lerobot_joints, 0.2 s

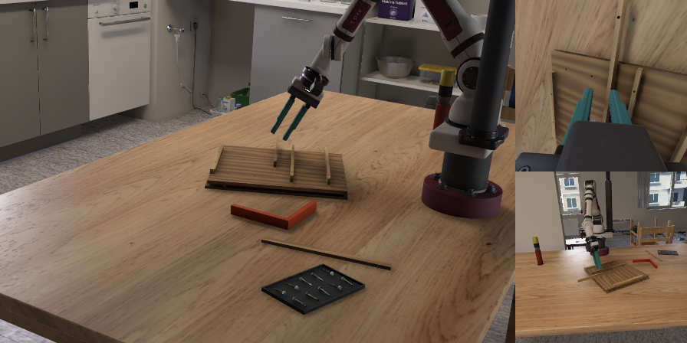R joints 9 35 114 56 20 -8, 461 -8 76, 40 21 -89, -80 -39 -45, 23. Camera -309 1556 567, 44 -84 -32, -87 -49 6
{"j1.pos": 9.2, "j2.pos": 35.3, "j3.pos": 113.8, "j4.pos": 56.1, "j5.pos": 20.4, "j6.pos": -7.7, "grip.pos": 28}

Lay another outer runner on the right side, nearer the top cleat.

{"j1.pos": 6.5, "j2.pos": 36.0, "j3.pos": 109.7, "j4.pos": 31.8, "j5.pos": 23.6, "j6.pos": 17.3, "grip.pos": 28}
